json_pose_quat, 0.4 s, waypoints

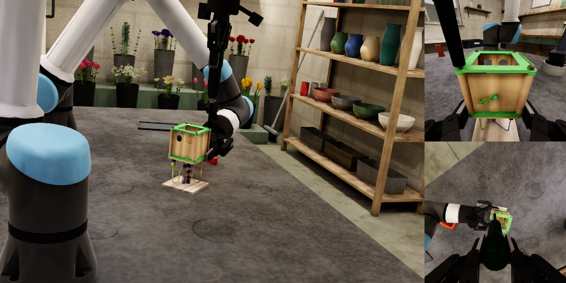R 427 -23 320, -4 -2 -100, -53 -85 4, 34. L 398 -10 82, -66 -70 -26, -73 68 1, 74. Camera 67 -1169 439, 30 92 -26, 95 -28 10
{"right": {"position": [0.427, -0.023, 0.320], "rotation": [0.017, 0.961, -0.275, -0.018], "gripper": 0.034}, "left": {"position": [0.398, -0.010, 0.082], "rotation": [0.560, 0.317, -0.727, 0.239], "gripper": 0.074}}

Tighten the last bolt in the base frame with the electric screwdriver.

{"right": {"position": [0.426, -0.024, 0.316], "rotation": [0.020, 0.959, -0.282, -0.019], "gripper": 0.026}, "left": {"rotation": [0.560, 0.316, -0.728, 0.240], "gripper": 0.065}}
